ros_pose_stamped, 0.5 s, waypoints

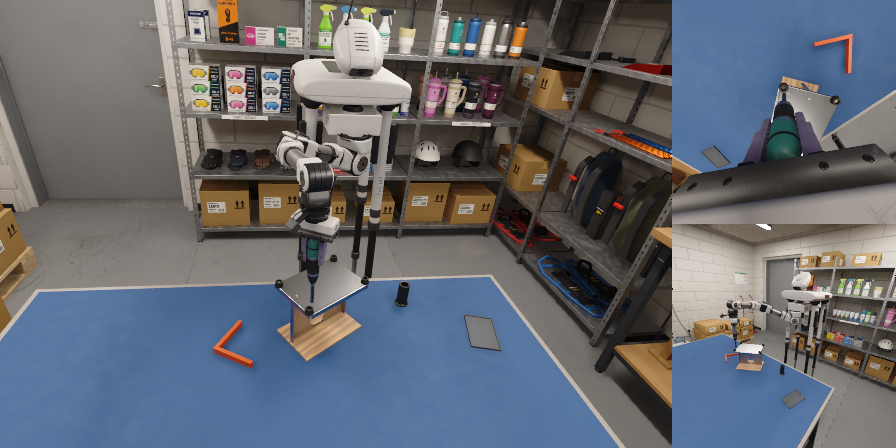R 829 -204 1127, 0 0 -100, -49 -87 0, 32. Base. Camera 1636 -299 1700, -85 16 -50, 14 99 7
pose: {position: {x: 0.8292, y: -0.2036, z: 1.1266}, orientation: {x: -0.967, y: 0.255, z: -0.002, w: 0.002}}
gripper: {position: 0.0318}
base: {forward: 0.0000, left: 0.0000, turn_left: 0.000}

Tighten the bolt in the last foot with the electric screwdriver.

pose: {position: {x: 0.8176, y: -0.2107, z: 1.1318}, orientation: {x: -0.945, y: 0.327, z: -0.002, w: 0.002}}
gripper: {position: 0.0014}
base: {forward: 0.0000, left: 0.0001, turn_left: 0.000}
